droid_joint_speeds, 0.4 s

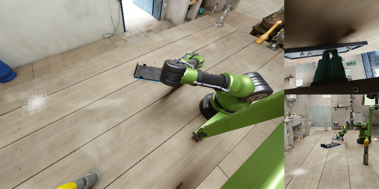R joints -58 78 -68 142 -10 -34 112, 354 -177 23, 51 -66 -56, 79 61 0, 6. Camera 37 463 531, 43 -28 -85, -55 -84 0

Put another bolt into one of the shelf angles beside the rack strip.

[-0.09, -0.62, -0.20, 0.00, -0.65, 0.40, -0.14, 0.96]
